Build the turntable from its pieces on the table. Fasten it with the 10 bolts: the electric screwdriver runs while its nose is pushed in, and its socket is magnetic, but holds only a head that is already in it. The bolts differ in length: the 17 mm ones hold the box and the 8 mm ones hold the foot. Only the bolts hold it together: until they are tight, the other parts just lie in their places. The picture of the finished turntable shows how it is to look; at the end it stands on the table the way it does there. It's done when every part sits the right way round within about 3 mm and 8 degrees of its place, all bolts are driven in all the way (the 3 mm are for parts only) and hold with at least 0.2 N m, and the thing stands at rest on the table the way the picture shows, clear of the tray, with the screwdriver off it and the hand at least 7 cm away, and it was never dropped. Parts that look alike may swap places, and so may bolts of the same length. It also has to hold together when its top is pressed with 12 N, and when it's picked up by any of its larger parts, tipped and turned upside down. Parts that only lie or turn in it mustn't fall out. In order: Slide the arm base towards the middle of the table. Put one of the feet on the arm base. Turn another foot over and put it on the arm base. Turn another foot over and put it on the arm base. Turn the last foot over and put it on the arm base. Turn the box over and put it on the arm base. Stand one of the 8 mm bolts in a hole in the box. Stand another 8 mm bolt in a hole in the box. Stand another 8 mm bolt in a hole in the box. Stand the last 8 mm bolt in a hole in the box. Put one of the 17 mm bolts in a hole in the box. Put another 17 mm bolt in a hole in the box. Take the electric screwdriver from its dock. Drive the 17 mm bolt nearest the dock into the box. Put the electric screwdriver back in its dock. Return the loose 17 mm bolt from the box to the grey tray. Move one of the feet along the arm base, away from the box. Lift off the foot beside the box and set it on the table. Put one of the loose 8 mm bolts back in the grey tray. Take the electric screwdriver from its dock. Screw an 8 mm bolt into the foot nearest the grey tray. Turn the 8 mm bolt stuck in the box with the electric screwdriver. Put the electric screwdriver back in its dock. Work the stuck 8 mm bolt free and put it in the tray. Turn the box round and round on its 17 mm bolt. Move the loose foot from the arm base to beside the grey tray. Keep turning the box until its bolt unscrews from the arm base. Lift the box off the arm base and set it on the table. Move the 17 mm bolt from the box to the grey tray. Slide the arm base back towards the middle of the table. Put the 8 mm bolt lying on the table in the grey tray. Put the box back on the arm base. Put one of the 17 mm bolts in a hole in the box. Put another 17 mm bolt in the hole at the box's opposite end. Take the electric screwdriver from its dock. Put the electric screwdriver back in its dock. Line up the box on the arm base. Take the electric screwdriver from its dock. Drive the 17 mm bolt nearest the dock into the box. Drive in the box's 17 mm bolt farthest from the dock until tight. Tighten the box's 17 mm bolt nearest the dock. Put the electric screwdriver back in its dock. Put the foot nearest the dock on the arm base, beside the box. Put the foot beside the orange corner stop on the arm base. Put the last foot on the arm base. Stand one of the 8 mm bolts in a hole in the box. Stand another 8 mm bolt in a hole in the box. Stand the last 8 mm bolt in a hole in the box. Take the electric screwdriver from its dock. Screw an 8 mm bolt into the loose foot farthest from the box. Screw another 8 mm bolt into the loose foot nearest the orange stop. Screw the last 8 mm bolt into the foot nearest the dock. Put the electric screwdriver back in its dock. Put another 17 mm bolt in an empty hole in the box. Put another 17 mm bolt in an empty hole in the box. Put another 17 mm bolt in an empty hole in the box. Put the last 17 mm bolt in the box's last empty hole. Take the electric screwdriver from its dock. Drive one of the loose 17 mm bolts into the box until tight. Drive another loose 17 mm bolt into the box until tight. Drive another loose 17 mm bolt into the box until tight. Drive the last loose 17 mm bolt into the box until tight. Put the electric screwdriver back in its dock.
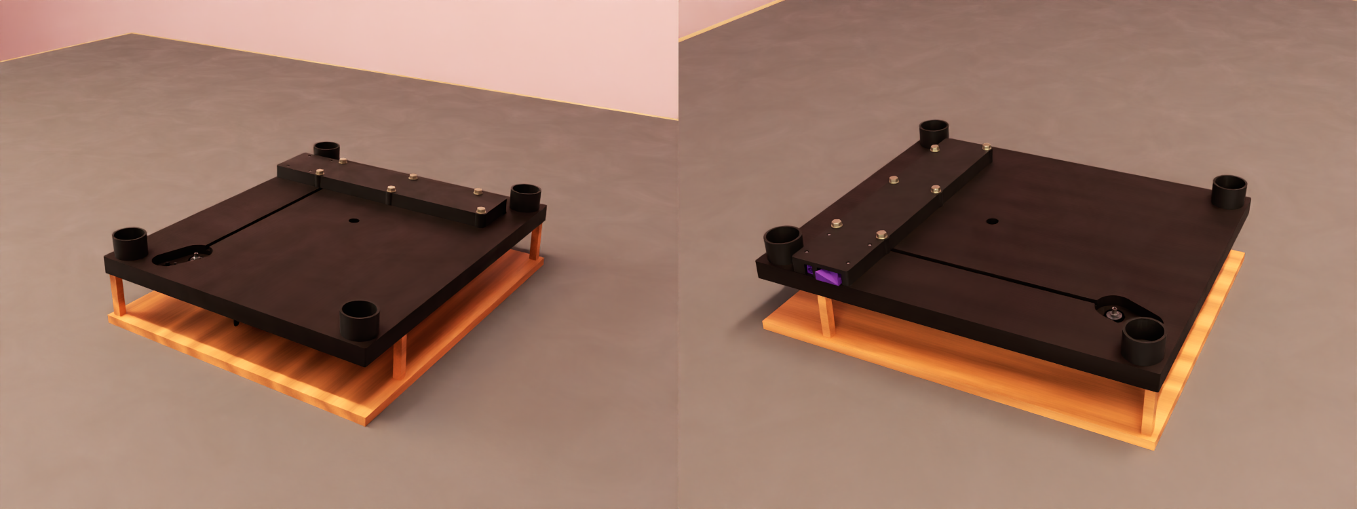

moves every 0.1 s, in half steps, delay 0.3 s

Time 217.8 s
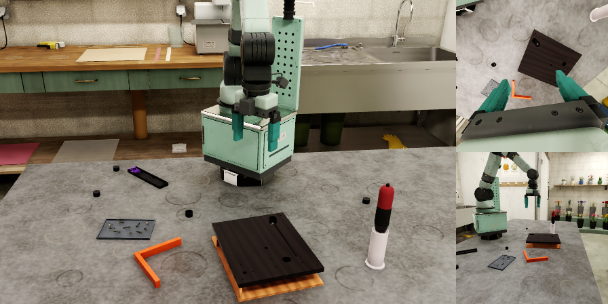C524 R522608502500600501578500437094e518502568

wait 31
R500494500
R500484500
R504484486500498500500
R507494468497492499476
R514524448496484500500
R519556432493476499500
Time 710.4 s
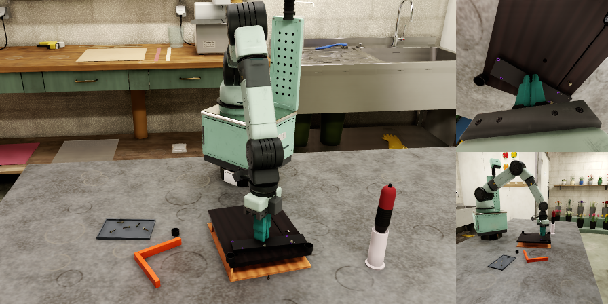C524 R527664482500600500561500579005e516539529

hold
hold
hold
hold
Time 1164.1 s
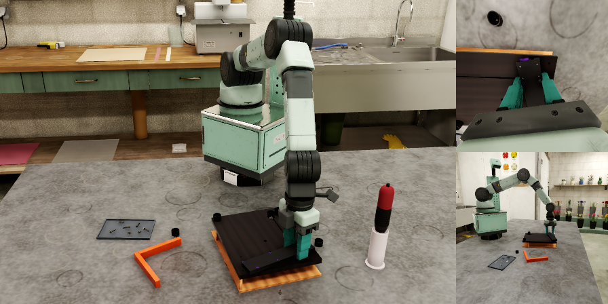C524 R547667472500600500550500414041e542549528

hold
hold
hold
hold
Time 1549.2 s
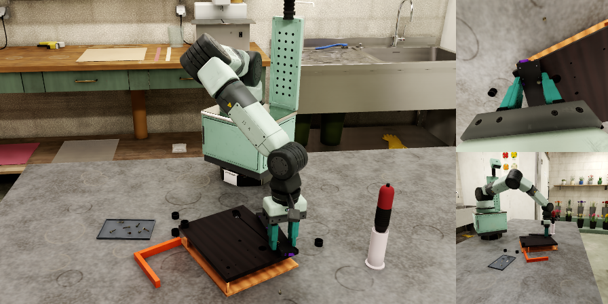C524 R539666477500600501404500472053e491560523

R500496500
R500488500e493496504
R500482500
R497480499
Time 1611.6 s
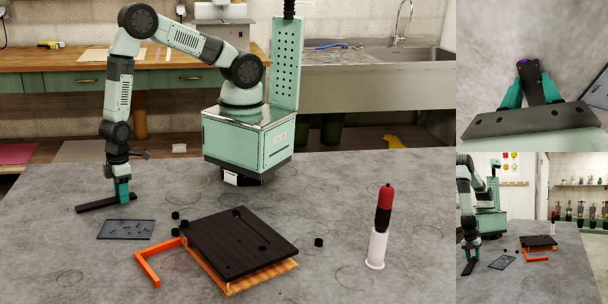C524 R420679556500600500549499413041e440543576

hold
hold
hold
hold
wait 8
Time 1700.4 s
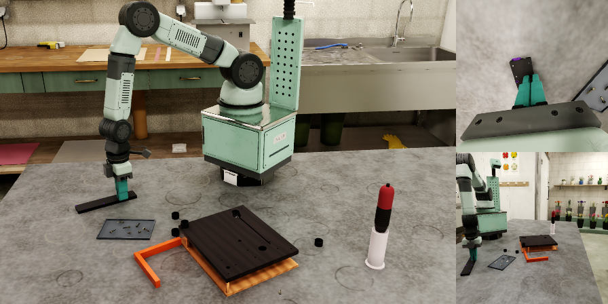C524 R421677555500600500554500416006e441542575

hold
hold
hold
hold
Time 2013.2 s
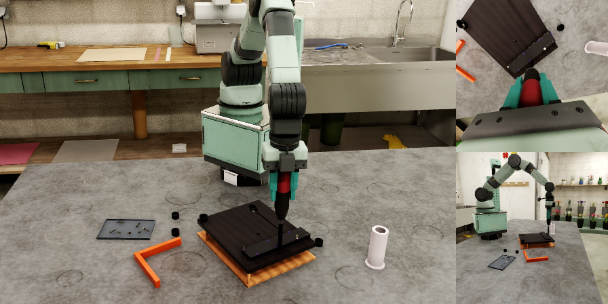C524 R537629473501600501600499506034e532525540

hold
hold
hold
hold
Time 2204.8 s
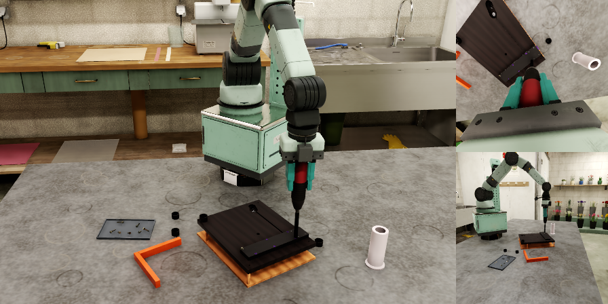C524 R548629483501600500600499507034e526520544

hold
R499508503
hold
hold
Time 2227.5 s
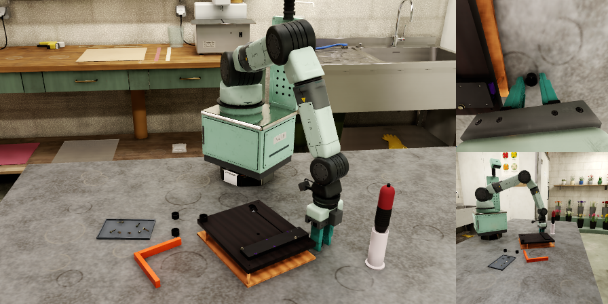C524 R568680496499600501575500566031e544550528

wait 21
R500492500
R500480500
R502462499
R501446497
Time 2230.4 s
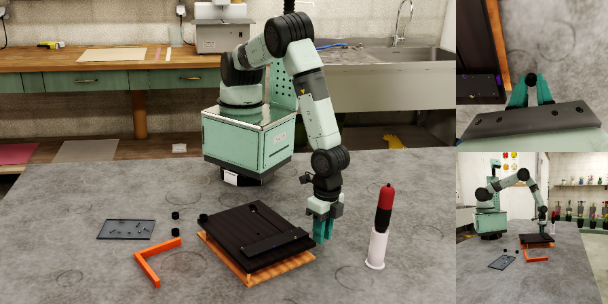C524 R568671496499600501575500566022e541542531

R468442451
R458482437
R463528447
R476554465
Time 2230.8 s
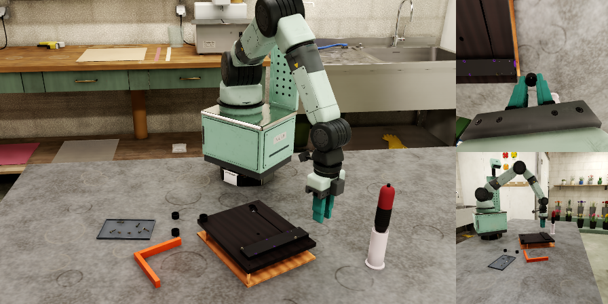C524 R564652490500600501575500567022e534532535

R492560486
R497548495
R499526498
hold
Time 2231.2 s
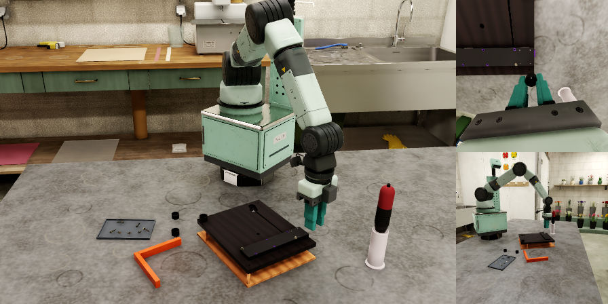C524 R558660482500600501575499566022e531541529

R500500500
hold
hold
hold
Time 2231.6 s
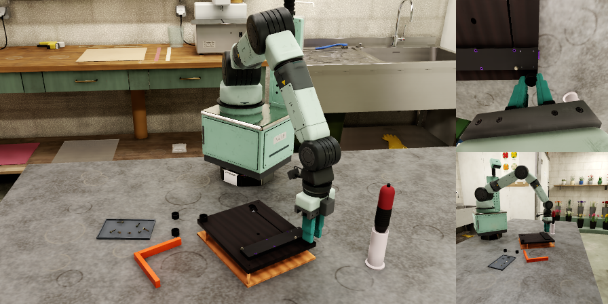C524 R558664482500600501575499566022e531543528

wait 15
R500504500
R501512502
R501518502
R501516502
R500512500
R500508500
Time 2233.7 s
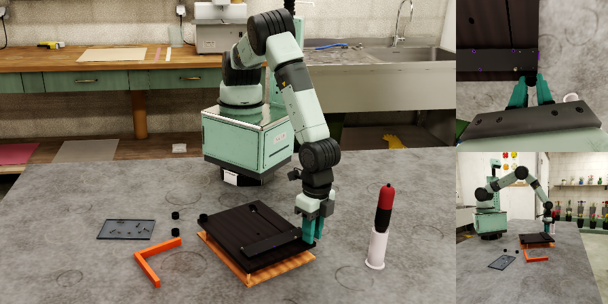C524 R558666482500600501575499566022e532544527

R500506500
hold
hold
hold
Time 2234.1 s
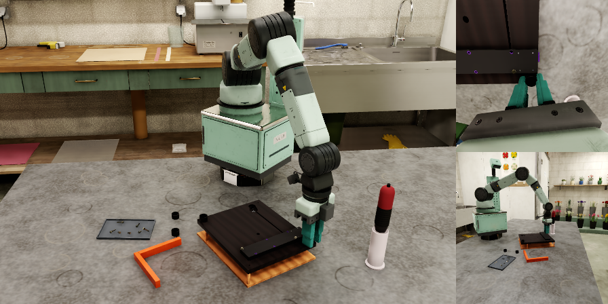C524 R558667482500600501575500566022e532546527

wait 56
R500502500
R500502500500500500515
R500502500500500500507
hold
hold
hold
hold
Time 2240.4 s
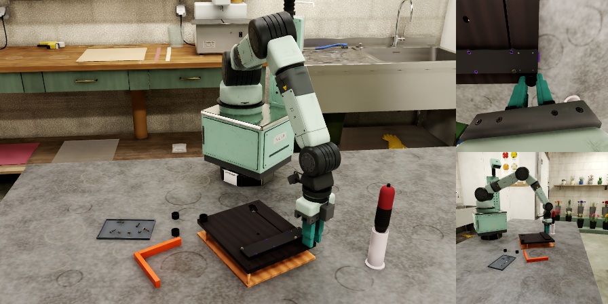C524 R559667482500600501575500567031e532546527

hold
R500498500
R500494500
R500488500
R498480501
R492466502500502500500
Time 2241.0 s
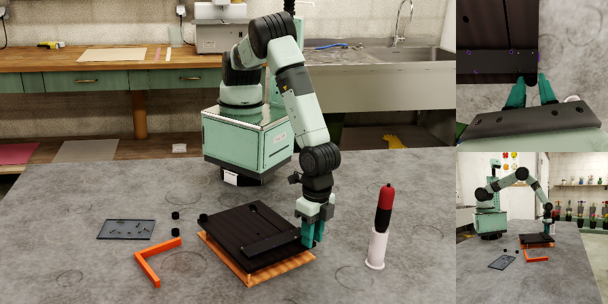C524 R558667482500600501575500566029e532545527

R480452505500504500514
R456448511500508500500
R428452520500512500500
R408466524500516500500
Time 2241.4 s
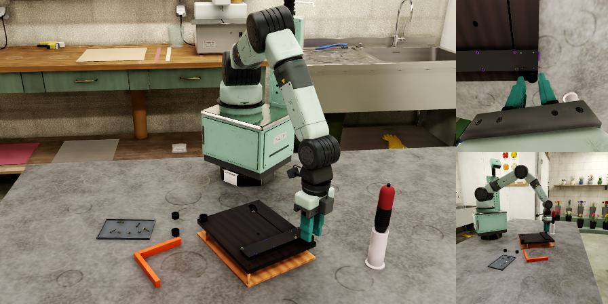C524 R557660483500600501576500565029e530540529

R400478526500520500500
R400492526500520500500
R398496527500522500500
R394498528500524500500
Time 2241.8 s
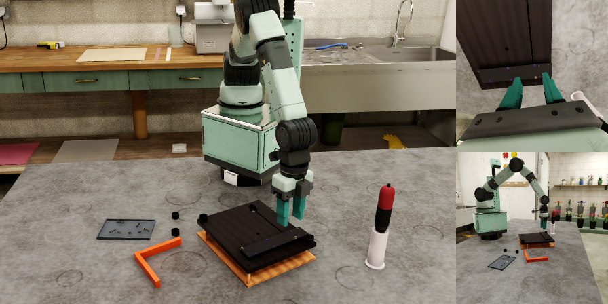C524 R539653487500600500582500557043e520530534

R398498527503524501500
R392500529503526501500
R392500529500526500500
R395504529500526500500
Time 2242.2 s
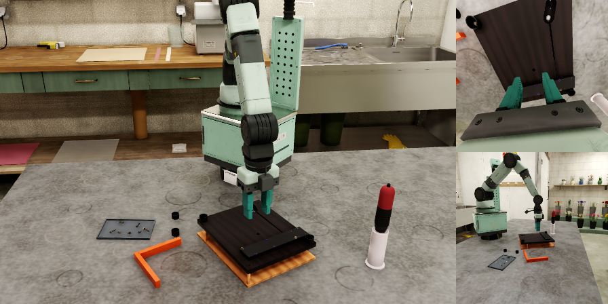C524 R518652493500600501590500543043e509526538

R398506530500524500500
R398512530500524500500
R398518530500522500500
R401534528501522502500
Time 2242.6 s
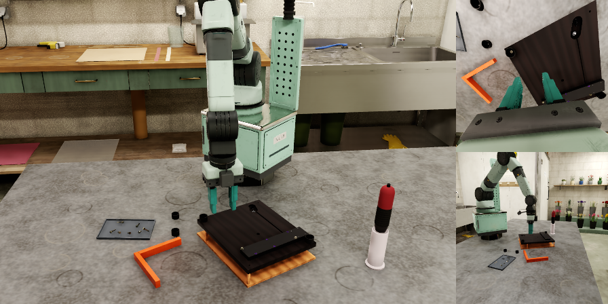C524 R494653500501600501597499523043e497525541

R411548525501520502500
R431562520500516500500
R447572516500514500500
R466568510500510500500
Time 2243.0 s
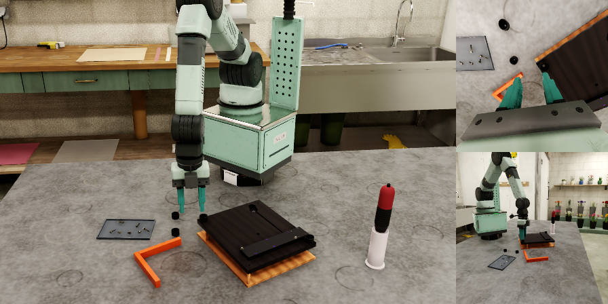C524 R477659504500600501599500510043e485529542

R481554504
R492532502498502501500
hold
hold
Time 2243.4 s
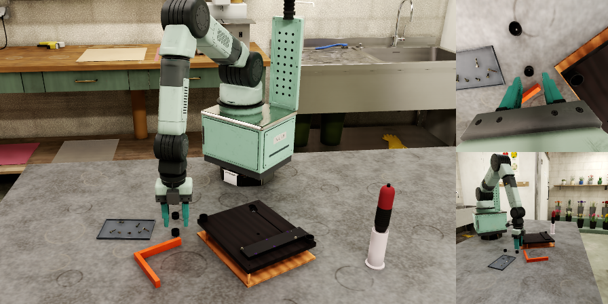C524 R469674507501600501600499503043e478539538

hold
hold
hold
hold
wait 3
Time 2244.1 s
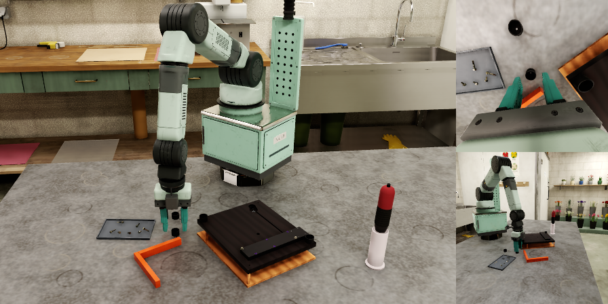C524 R469674507500600500600500502043e478540537

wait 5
R500504500500500500490
R498514501
R498524501
R498524501
R500522500
R500514500
R500508500
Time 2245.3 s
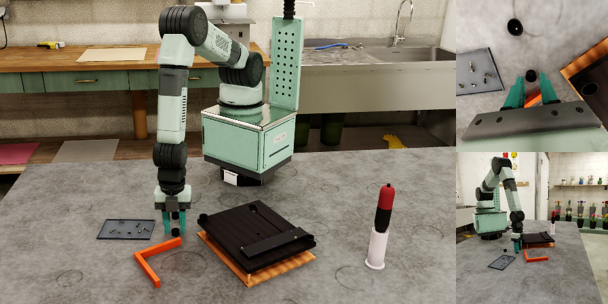C524 R468677507500600501600500502033e477543536

hold
R500502500500500500468
hold
hold
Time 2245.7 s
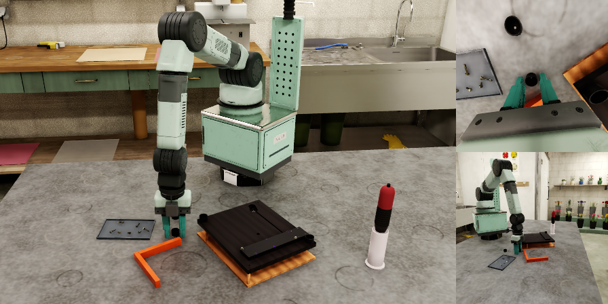C524 R468680507500600500600500502032e477545535

hold
hold
hold
hold
hold
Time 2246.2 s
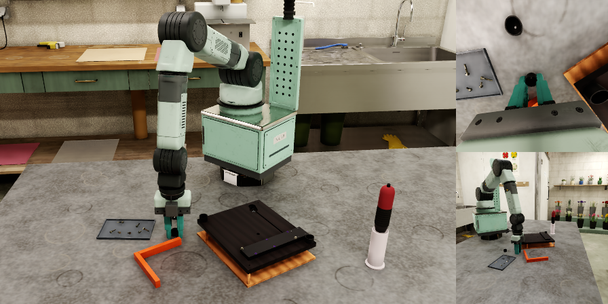C524 R468680507500600500600500502021e477545535

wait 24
R501498502
R501488502
R502470499
R504450495500502500500
R511428487500504500500
R519410478502508499500
R533406465502510499500
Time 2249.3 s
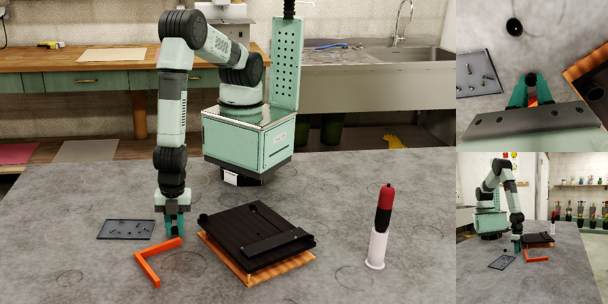C524 R469676507500600500600500502021e478540537

R550418451500512500500
R563440437500514500500
R570462429500514500500
R576478423500514500500
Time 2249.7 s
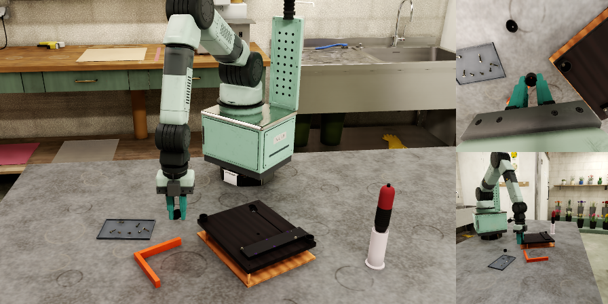C524 R474658502501600501600499496021e486528542

R579490421500516500500
R581498420500516500500
R581500420500514500500
R580504423500514500500
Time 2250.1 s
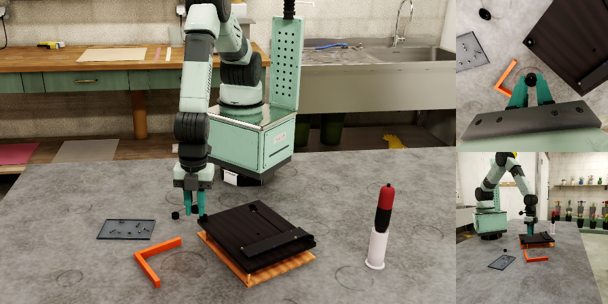C524 R489651487500600501599500486021e498530537

R580510423500514500500
R574522428497512499500
R563540437497510499500
R547554453
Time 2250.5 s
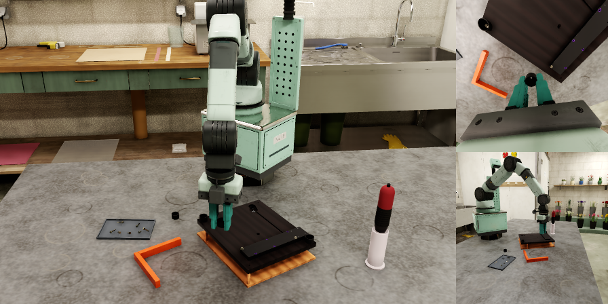C524 R506651470500600502597500475021e509539529

R526556474500504500500
R510542490
R503522496
hold
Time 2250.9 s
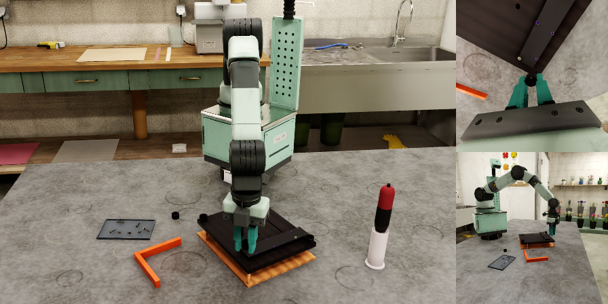C524 R517660459500600501595500470021e516552522

hold
hold
hold
hold
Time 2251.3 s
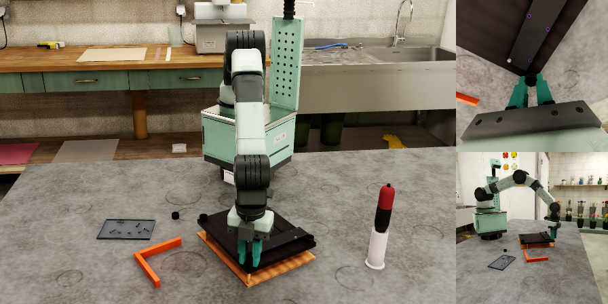C524 R518664458500600501595500469021e516554521

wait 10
R500504500
R497512499500502500500
R497518499
R499518498
R499512498
R499508498
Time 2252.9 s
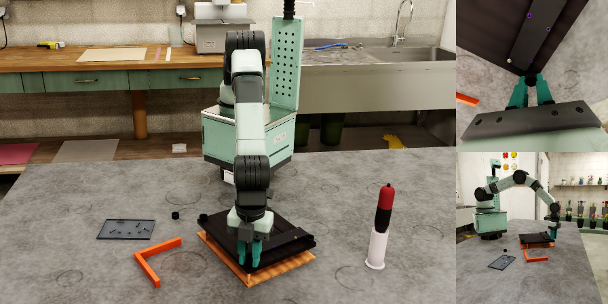C524 R518665458500600501595500468021e516556521

R499504498
hold
hold
hold
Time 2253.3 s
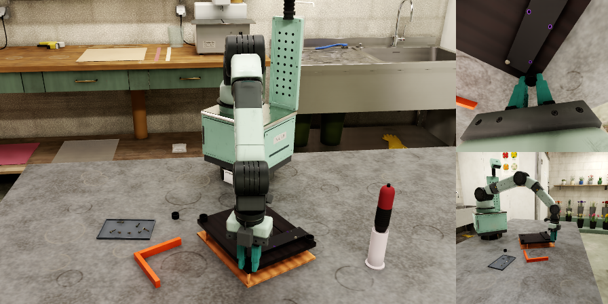C524 R518667458500600501595500468021e516557520

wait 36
R500502500
R500502500500500500515
R500502500500500500507
hold
hold
hold
R500498500
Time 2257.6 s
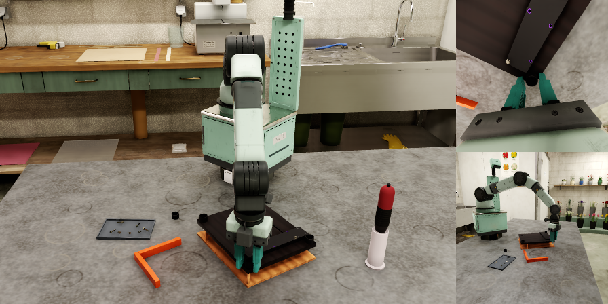C524 R518667458500600501595500468028e516557520

R500494500
R500484500
R499474503
R494460510500498500500
R481448524500494500514
R463446548500488500500
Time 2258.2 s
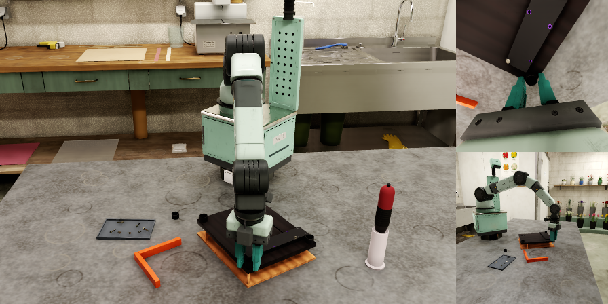C524 R518665458500600501595500468028e516555521

R447452573500484500500
R437468588500480500500
R436486591500478500500
R433496593502476499500
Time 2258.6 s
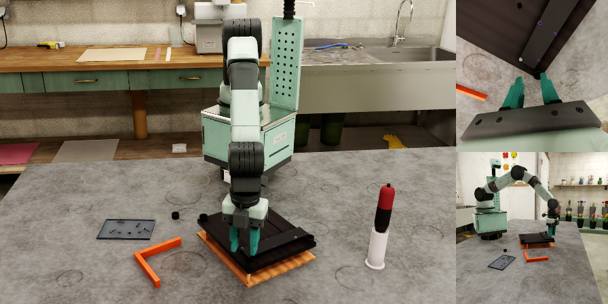C524 R512655465500600501596500474042e511541528

R432498596502474499500
R432500596501474502500
R433502593501472502500
R433502593502472499500
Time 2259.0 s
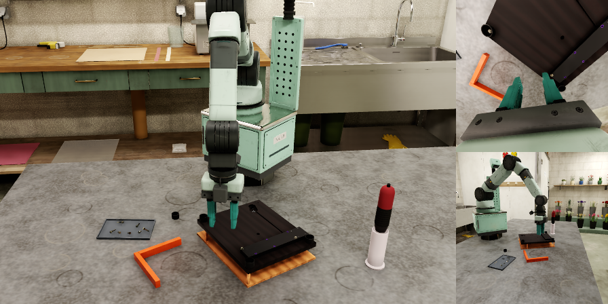C524 R499652484501600501599499490042e500529537

R434504595502472499500
R434510595500474500500
R436518591500474500500
R437532588500476500500
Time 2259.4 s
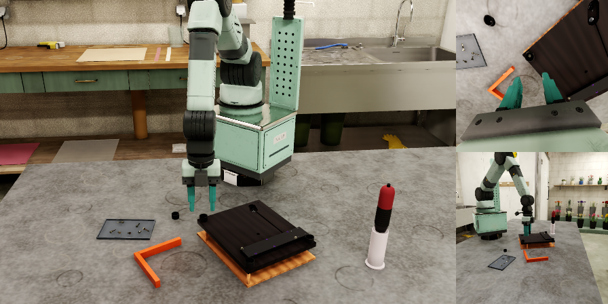C524 R485652503501600501600499509042e489523545

R445548582501478502500
R457568566501482502500
R471576546500486500500
R481570527500490500500
